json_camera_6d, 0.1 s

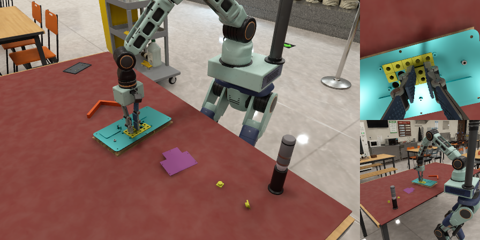R -183 26 1073, 1 83 56, -68 42 -61, 18. Base. Camera 671, -1 -83 -56
{"arm": {"position": [-0.183, 0.026, 1.073], "rotation": [0.736, 0.372, -0.565, -0.676, 0.417, -0.607], "gripper": 0.018}, "base": [0.000, 0.000, 0.000]}

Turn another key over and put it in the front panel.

{"arm": {"position": [-0.183, 0.029, 1.075], "rotation": [0.736, 0.375, -0.563, -0.676, 0.416, -0.608], "gripper": 0.013}, "base": [0.000, 0.000, 0.000]}
